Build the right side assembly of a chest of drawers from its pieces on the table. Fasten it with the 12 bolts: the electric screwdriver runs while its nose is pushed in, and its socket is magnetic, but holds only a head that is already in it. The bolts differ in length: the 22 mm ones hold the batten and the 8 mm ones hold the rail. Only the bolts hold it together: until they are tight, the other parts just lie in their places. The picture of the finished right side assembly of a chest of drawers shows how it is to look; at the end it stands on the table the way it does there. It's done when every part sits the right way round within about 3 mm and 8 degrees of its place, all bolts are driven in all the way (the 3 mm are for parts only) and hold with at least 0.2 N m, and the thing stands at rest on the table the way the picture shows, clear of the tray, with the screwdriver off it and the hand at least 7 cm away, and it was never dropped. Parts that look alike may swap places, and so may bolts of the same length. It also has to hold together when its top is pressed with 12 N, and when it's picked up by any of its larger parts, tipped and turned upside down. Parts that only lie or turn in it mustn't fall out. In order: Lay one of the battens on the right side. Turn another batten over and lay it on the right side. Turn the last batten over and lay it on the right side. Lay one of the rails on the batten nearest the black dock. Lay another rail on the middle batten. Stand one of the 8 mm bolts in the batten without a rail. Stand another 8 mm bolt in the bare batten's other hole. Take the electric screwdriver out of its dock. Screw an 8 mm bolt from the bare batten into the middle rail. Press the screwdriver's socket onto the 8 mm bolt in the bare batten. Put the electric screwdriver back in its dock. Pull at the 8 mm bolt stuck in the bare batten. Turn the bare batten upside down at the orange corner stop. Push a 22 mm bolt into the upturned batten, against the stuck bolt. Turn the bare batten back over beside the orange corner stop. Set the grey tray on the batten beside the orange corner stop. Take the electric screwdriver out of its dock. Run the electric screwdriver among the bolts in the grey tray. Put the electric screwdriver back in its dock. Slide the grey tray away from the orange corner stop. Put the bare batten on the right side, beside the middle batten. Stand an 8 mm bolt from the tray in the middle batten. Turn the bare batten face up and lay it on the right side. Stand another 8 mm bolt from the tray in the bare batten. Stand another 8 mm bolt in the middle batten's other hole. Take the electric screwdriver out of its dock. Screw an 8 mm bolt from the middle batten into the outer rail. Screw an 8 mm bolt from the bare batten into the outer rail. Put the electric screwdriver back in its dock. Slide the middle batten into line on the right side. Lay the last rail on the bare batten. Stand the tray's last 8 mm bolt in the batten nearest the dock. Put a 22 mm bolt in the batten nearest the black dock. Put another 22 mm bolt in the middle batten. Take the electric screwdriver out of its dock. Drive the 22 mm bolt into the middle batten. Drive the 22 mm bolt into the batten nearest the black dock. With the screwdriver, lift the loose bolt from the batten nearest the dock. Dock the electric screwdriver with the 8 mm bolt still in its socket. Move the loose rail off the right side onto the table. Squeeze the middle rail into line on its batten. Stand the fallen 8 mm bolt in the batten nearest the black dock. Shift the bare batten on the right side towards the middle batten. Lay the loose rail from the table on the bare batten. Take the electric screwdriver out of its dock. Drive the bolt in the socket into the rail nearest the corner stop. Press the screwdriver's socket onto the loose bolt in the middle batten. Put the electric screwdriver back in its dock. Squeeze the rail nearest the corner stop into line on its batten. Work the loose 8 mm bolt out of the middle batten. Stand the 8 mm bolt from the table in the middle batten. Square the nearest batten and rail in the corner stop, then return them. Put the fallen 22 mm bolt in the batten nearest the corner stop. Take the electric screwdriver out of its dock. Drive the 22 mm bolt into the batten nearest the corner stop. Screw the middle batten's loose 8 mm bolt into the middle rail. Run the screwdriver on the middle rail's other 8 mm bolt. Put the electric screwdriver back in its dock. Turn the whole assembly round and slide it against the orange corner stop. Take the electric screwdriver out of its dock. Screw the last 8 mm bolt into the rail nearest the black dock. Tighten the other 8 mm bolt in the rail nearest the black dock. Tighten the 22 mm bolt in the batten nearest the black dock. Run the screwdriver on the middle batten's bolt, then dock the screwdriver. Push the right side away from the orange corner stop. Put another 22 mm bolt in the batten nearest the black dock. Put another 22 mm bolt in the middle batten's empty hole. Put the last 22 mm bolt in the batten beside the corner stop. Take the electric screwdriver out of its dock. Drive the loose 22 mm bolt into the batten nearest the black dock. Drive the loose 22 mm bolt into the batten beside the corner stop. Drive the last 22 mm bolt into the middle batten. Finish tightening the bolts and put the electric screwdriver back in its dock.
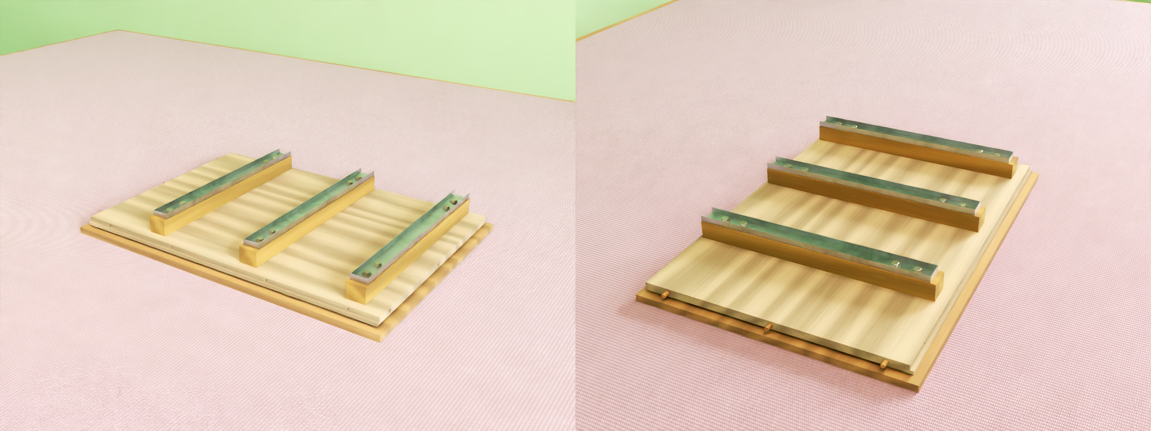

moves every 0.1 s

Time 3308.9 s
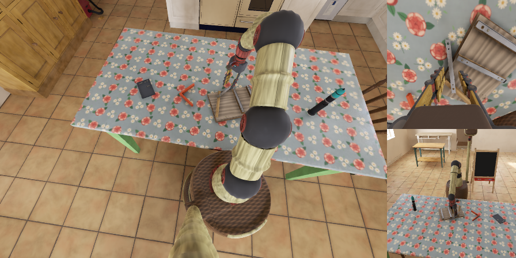C566 R559696416489599491568500426040e553563340

hold
hold
hold
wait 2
R499499499500500500492
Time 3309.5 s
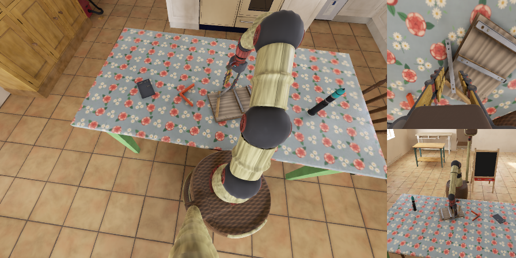C566 R559696416489599490568500426040e553563340

R499502499499499501500
R499505499499498501500
R500509499499497501500
R499511499499496502500
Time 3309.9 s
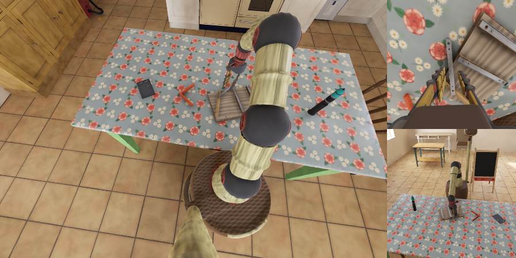C566 R558698417488599489570500428034e554566342

R499512499498496502491
R499511499499497501500
R499510498
R498508497500499500500
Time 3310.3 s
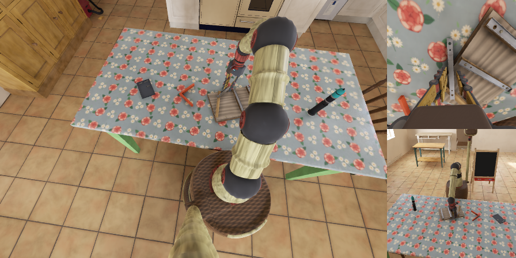C567 R558705416487598486573500431026e554570345

R498506498
R499503499
R499502499
hold
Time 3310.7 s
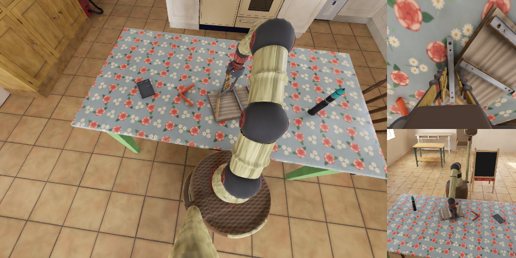C567 R558707416487598486573500432026e554571346

hold
hold
hold
hold
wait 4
